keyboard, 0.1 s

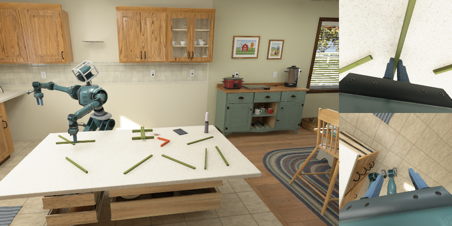R -1384 555 2191, 4 100 -3, -82 5 57, 70. L -791 737 1633, -2 100 1, 20 2 -98, 10. Base. Camera 1568, 0 29 96, 100 0 0

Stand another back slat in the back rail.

R> d8 r1 s7 k1 l1 x14 L> a17 r7 w14 i1 e6 j2 x10
